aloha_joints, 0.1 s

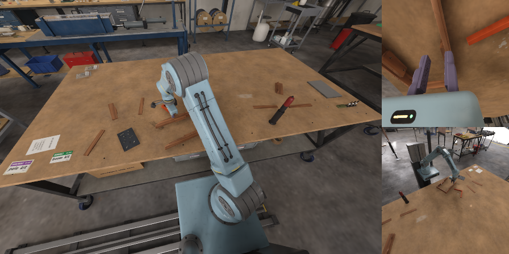R joints -24 42 -8 92 -7 53 74, 586 184 93, 0 0 -100, 96 27 0, 26. Torso joints 456. Base. Camera 13 171 676, 60 -12 -79, -20 -98 0
[-0.421, 0.735, -0.131, 1.614, -0.127, 0.933, 1.288, 0.36, 0.456, 0.000, 0.000, 0.000]

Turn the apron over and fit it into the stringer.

[-0.421, 0.735, -0.131, 1.614, -0.126, 0.933, 1.288, 0.36, 0.456, 0.000, -0.038, 0.000]
